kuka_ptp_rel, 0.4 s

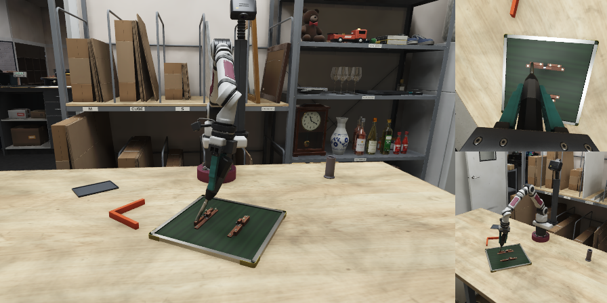R joints 2 35 91 -27 60 -70, 452 -50 901, 5 -15 -99, -85 52 -12, 33. Camera 1264 -126 1212, -96 13 -25, 13 99 2

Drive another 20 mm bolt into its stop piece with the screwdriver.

PTP_REL {A1 1.01, A2 -2.59, A3 0.44, A4 1.55, A5 1.76, A6 -3.11}
GRIP(1.4)
